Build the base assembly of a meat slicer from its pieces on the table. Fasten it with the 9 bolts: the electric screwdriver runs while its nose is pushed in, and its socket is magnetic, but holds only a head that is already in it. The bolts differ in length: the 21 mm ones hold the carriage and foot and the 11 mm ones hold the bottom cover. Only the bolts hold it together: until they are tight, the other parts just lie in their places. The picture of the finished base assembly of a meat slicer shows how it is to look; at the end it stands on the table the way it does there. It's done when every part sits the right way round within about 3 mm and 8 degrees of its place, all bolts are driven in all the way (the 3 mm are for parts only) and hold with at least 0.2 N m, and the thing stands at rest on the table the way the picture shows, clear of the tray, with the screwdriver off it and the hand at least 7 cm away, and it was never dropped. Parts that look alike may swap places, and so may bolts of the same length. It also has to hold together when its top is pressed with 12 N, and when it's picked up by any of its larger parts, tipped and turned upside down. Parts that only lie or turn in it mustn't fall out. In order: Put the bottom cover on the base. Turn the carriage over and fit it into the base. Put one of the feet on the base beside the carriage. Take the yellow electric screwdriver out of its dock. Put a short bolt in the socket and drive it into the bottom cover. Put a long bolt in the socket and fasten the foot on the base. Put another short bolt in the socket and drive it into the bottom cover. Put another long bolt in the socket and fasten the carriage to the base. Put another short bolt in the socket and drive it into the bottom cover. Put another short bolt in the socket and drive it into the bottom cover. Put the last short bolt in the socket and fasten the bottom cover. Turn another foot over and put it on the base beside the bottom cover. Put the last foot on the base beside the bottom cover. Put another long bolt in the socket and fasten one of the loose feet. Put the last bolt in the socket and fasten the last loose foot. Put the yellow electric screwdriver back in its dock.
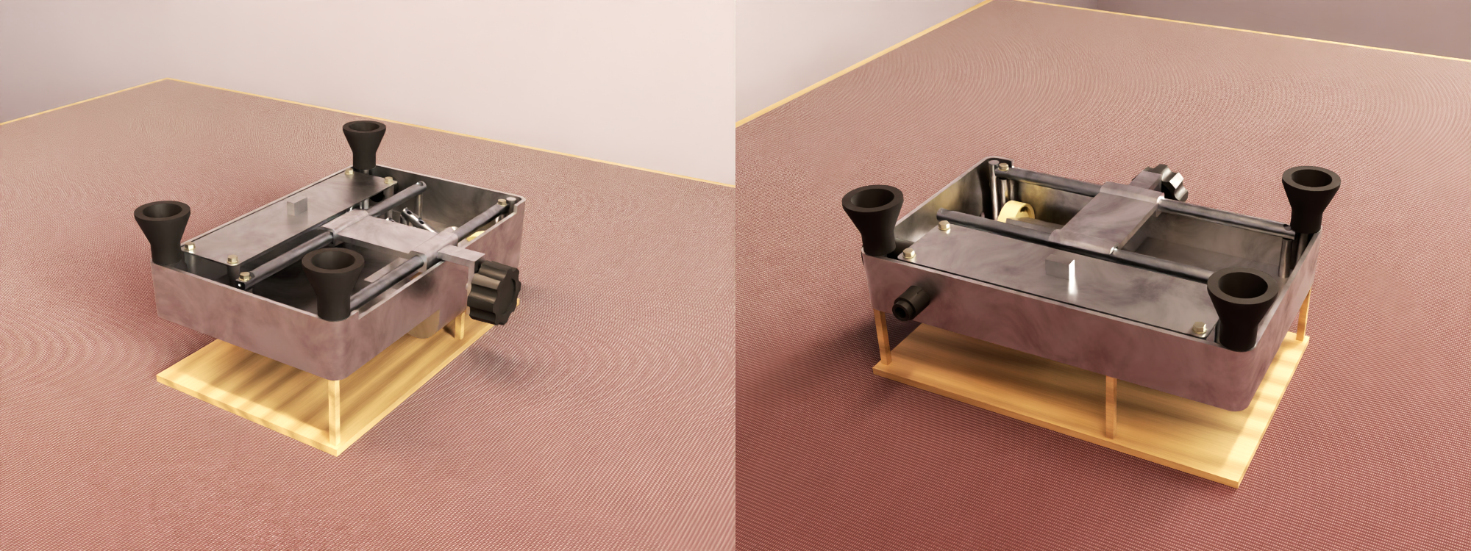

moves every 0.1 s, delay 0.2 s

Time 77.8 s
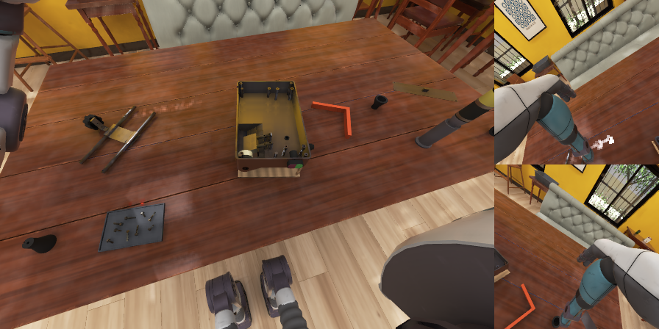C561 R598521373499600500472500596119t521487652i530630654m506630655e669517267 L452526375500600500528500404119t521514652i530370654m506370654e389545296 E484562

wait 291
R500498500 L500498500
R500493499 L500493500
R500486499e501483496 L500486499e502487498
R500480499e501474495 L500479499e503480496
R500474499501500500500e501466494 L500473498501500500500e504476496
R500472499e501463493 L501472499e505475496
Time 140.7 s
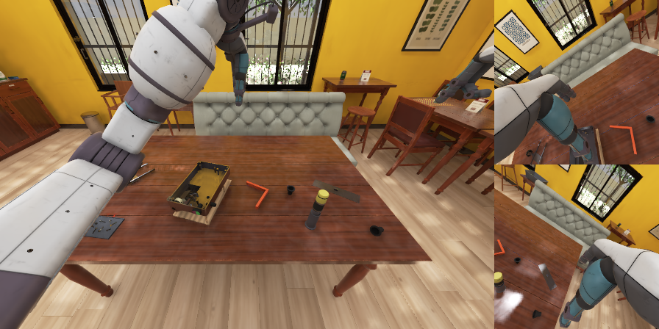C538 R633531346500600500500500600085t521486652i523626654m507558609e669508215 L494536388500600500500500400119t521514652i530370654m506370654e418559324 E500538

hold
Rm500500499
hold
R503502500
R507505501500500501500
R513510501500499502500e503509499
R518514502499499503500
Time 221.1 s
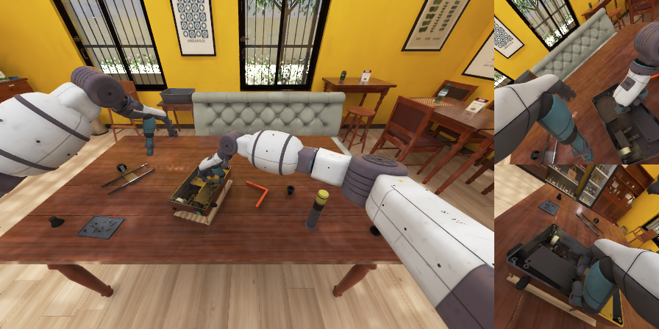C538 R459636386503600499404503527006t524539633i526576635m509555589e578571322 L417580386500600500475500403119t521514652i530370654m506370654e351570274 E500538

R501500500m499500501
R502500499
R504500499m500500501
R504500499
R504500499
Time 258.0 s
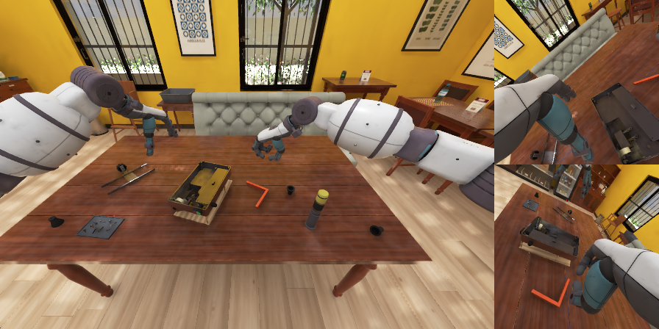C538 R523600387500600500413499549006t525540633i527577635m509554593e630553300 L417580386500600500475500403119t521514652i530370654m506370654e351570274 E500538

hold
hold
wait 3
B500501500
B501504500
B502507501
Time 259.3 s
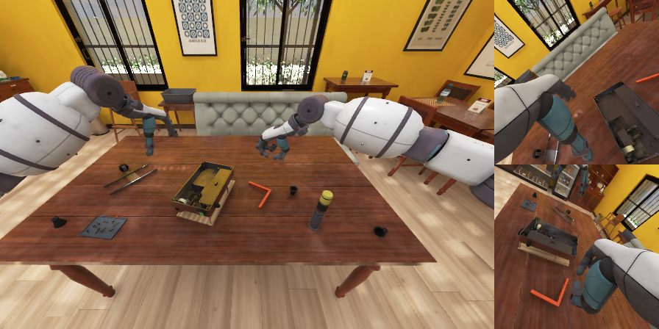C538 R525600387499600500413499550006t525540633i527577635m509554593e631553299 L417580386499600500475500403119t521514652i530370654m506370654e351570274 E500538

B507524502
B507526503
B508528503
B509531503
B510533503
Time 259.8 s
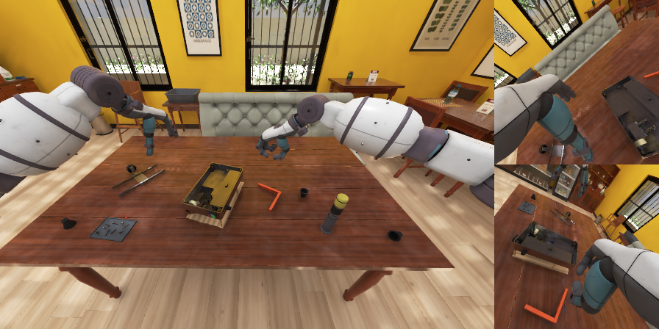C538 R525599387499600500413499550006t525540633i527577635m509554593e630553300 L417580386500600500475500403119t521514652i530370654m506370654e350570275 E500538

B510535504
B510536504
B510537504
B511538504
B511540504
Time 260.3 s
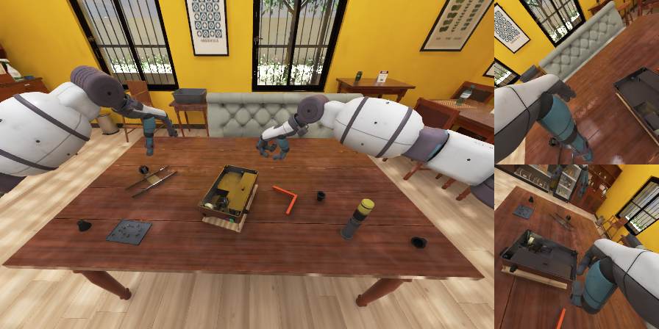C538 R525600387500600500413499550006t525540633i527577635m509554593e630553300 L417580386500600500475500403119t521514652i530370654m506370654e349570275 E500538

B512541504
B512541504
B512541504
B512542504
B512542504
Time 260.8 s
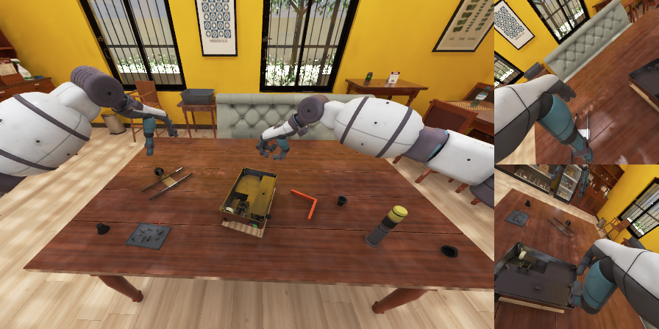C538 R525599387500600500413499550006t525540633i527577635m509554593e632553299 L417580386500600500475500403119t521514652i530370654m506370654e351570274 E500538

B512542505
B511541505
B511540504
B511539504
B511538504
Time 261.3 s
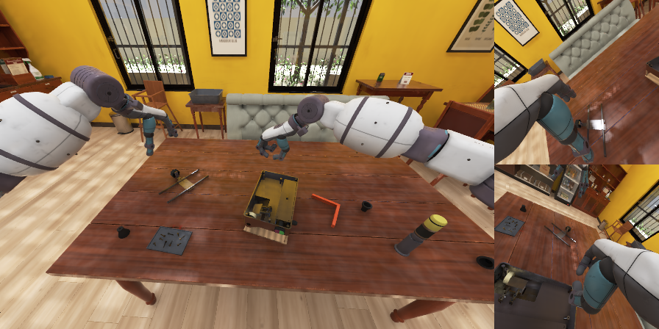C538 R525600387500600500413499550006t525540633i527577635m509554593e632553299 L417580386500600500475500403119t521514652i530370654m506370654e351570274 E500538

B511537504
B510535503
B510534503
B509532503
B509530503
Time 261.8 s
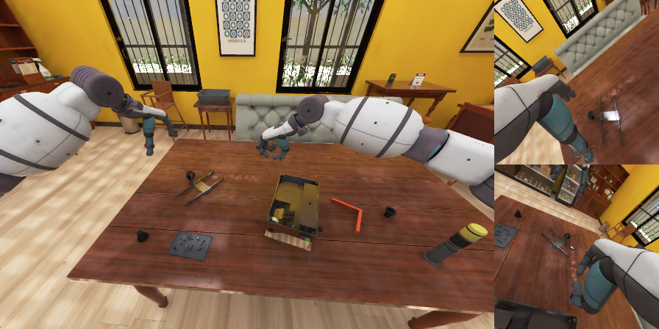C538 R525600387500600500413500550006t525540633i527577635m509554593e632553299 L417580386500600500475500403119t521514652i530370654m506370654e352570274 E500538

B508527503
B507525503
B506522503
B506520502
B505517502
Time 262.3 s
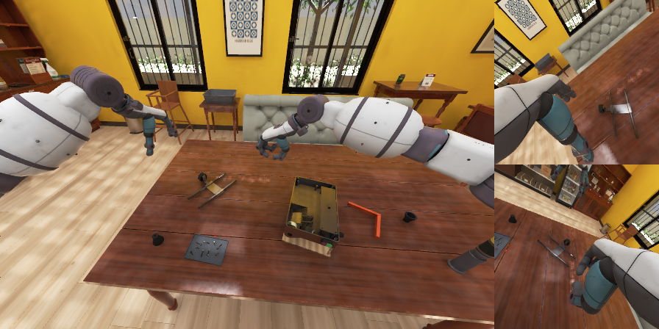C538 R525600387500600500413500550006t525540633i527577635m509554593e631553299 L417580386500600500475500403119t521514652i530370654m506370654e350570274 E500538

B504515501
B503512501
B503509501
B502505501
hold
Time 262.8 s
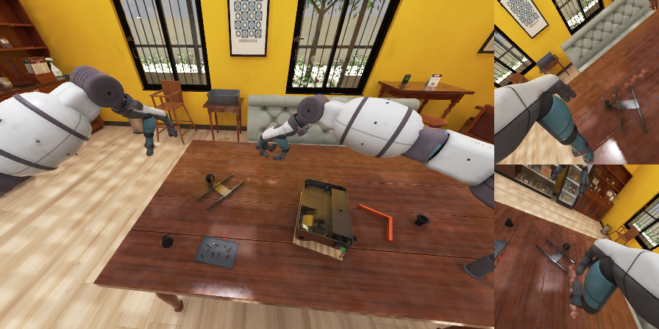C538 R525600387500600500413500550006t525540633i527577635m509554593e632553299 L417580386500600500475500403119t521514652i530370654m506370654e352570274 E500538

hold
hold
hold
hold
hold
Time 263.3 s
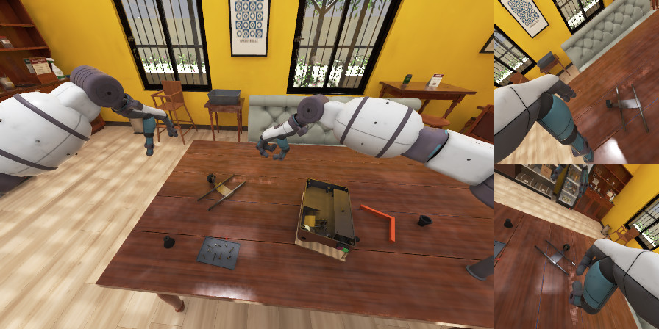C538 R525600387500600500413499550006t525540633i527577635m509554593e631553299 L417580386500600500475500403119t521514652i530370654m506370654e351570274 E500538

hold
hold
hold
hold
hold
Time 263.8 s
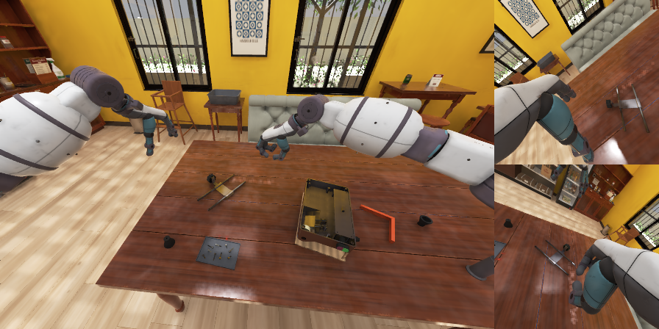C538 R525599387500600500413499550006t525540633i527577635m509554593e632553299 L417580386500600500475500403119t521514652i530370654m506370654e351570274 E500538

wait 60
Li498500500m500510500
Li496500500m500537493
Li493500499m501564468
Li494500499m502561450
Lm503536449
Lm502512469
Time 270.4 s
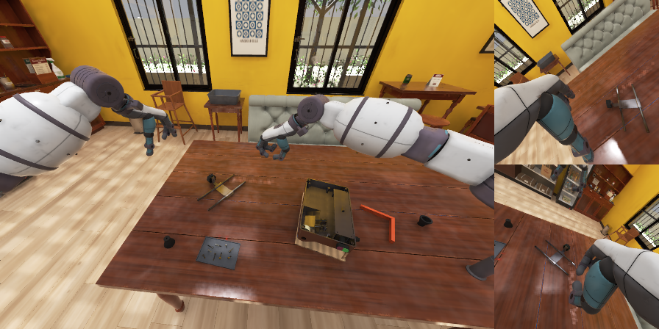C538 R525600387500600500413499550006t525540633i527577635m509554593e632553299 L417580386500600500475500403091t521514652i523371653m507434625e351570274 E500538

hold
Lm500501496
hold
Lm500500499
Lt500499500i499507502
L501502502t500496501i499512502
L503505504499501500500t500493501i500514501
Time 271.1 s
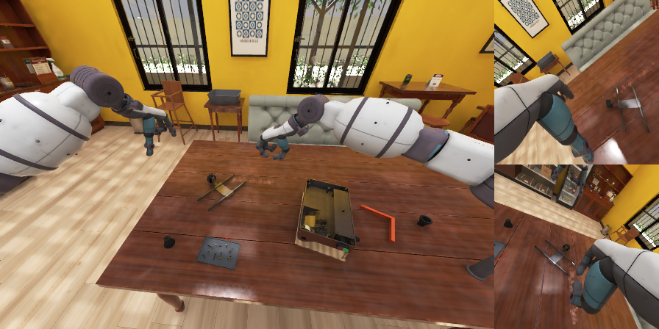C538 R525600387500600500413499550006t525540633i527577635m509554593e632553299 L417580386500600500475500403085t521514652i522371653m508446593e351570274 E500538

L507511508497503500500t500490501i500512500
L511516513496505500500t500489501i500510500
L515523518495506501500t500489500i500510500
L518527523494507501500t500489500i500506500
L521531525493508501500t500489500i500506500
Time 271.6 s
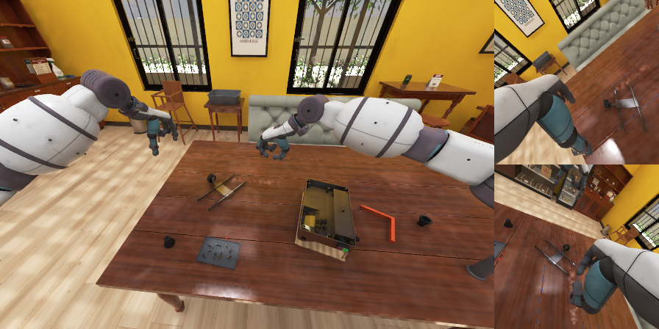C538 R525599387500600500413499550006t525540633i527577635m509554593e632553299 L420584389500600497471497404065t522503653i521389654m509446593e355572278 E500538

L522532525493508501500t500489500i500505500
L523532525493508501500t500499500
L523532525494508502500t500492500i501512500m500500498
L525533524494508502500t501483499i502520498m500501496
L525534524494509502500t501480498i502519498
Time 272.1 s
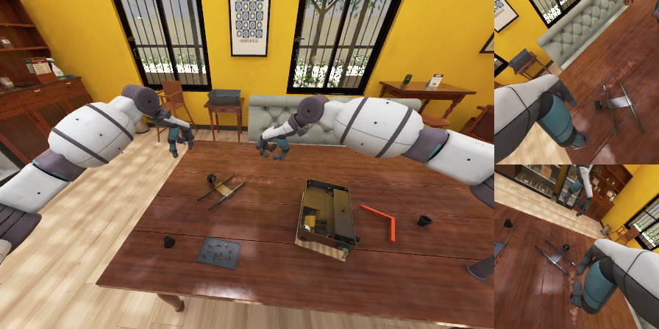C538 R525599387500600500413500550006t525540633i527577635m509554593e632553299 L432601402496598483457483411046t522489653i522400654m509446593e373577295 E500538

L526534524494509503500t500502500i499491501m500500502
L527534524494508503500m500500503
L527533523494508503500i498485501e544496527
L526532521494508503500m500499501
L522531517495507503500
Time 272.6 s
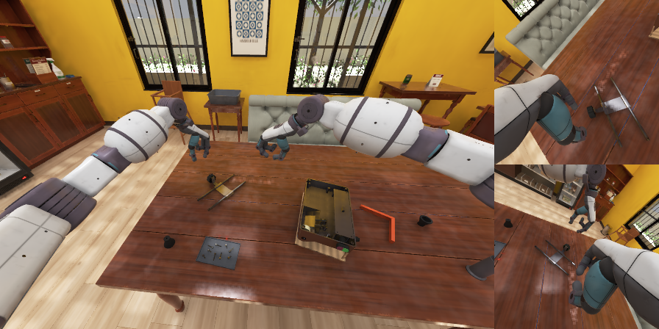C538 R525600387500600500413500550006t525540633i527577635m509554593e632553299 L443617413490596473446472421034t522480653i522405655m509446592e390578307 E500538

L518530513497506503500
L511526508498504502500
L506520503499503501500
L502514500
L500509499
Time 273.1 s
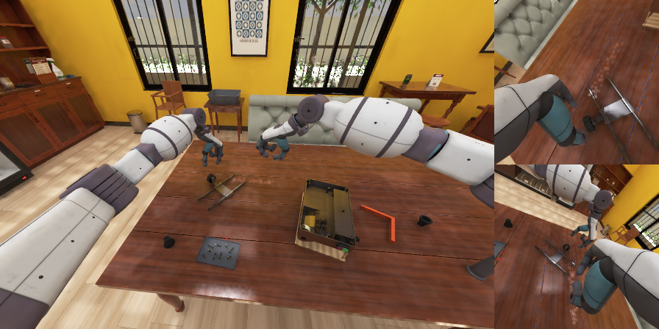C538 R525600387500600500413499550006t525540633i527577635m509554593e631553299 L453634421482592465438462431041t522484653i521400655m509445593e412577317 E500538

L499504499
hold
hold
hold
hold
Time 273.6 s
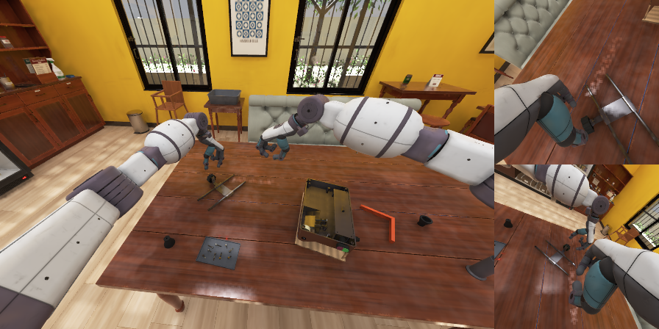C538 R525599387500600500413499550006t525540633i527577635m509554593e632553299 L454637421482592466438462432041t522484653i521400655m509445593e412579317 E500538

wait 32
L500503499
L499506498
L498512497
L496516496
L496519495
L496519495
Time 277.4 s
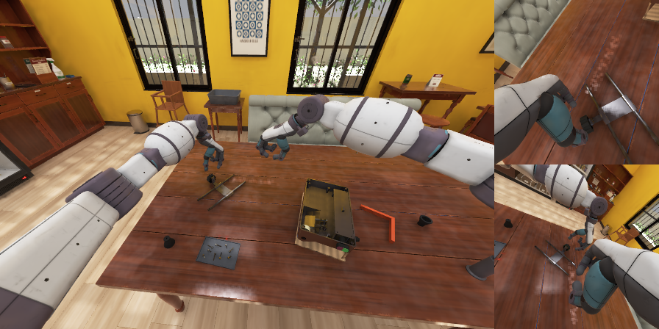C538 R525599387500600500413499550006t525540633i527577635m509554593e632553299 L453639420482592466438462432041t522484653i521400655m509445593e411580316 E500538

L497518494
L498516494500500501500
L498514495
L497514495e495504496
L497511496
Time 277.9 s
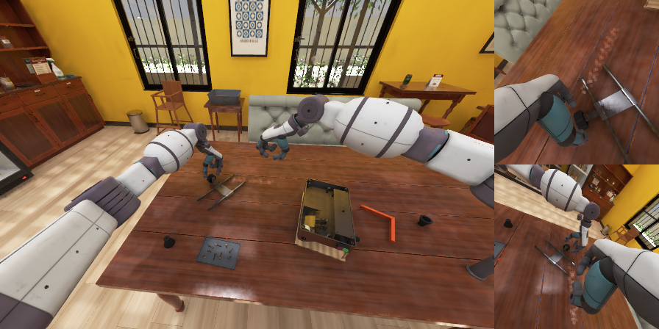C538 R525599387500600500413499550006t525540633i527577635m509554593e632553299 L451649417481592466438462432041t522484653i521400655m509445593e409585314 E500538

L498506498
L499503498
hold
L500500500
hold
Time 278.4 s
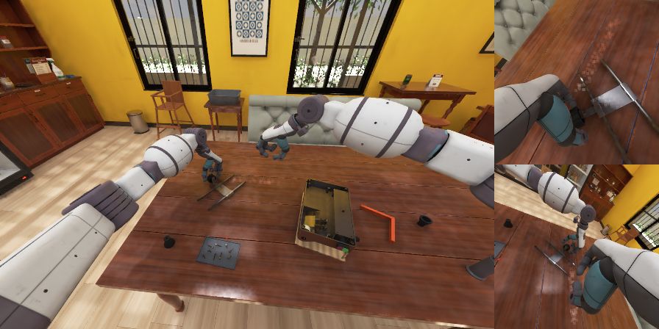C538 R525600387500600500413499550006t525540633i527577635m509554593e632553299 L450654416481592466438461432041t522484653i521400655m509445593e408587312 E500538

hold
Lt499497500i500501500
Lt499494500i500505500
Lt500494500
Lt500495500i500505500
Lt500496500i500505500
Lt500496500i500505500
